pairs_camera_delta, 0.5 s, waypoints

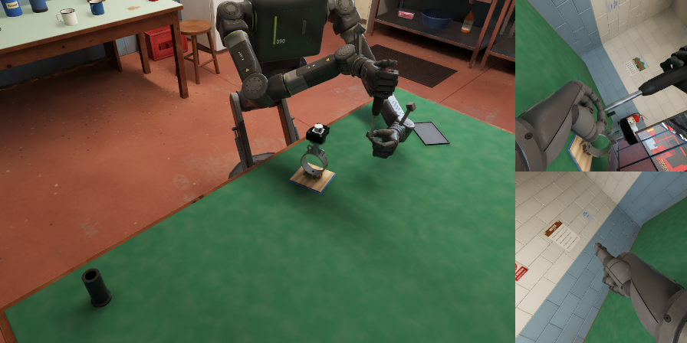R 406 -251 1030, 89 26 -36, -45 54 -71, 0, tips 66 95 80, 22 38 67, 5 35 62, -11 34 63, -29 46 73. L 344 -101 1191, -95 -5 -31, -21 -63 74, 0, tips 18 -40 106, 19 -53 108, 6 -44 68, -10 -41 60, -22 -40 55. Base. Camera 835, 0 -77 -64

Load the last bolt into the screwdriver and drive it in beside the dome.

R: position x=-1 y=+1 z=+0 rotation rx=+0.1 ry=-0.1 rz=+0.1 thumb thumb_x=-2 thumb_y=+1 thumb_z=+0 index index_x=+0 index_y=+3 index_z=-3 middle middle_x=+0 middle_y=+3 middle_z=-4 ring ring_x=-1 ring_y=+3 ring_z=-2 little little_x=+0 little_y=+1 little_z=+0 | L: position x=+0 y=+0 z=+0 thumb thumb_x=+1 thumb_y=-2 thumb_z=-1 index index_x=+0 index_y=+2 index_z=-1 middle middle_x=+0 middle_y=+0 middle_z=+0 little little_x=+1 little_y=+0 little_z=-1 | base forward=+0 left=+0 turn_left=+0.0
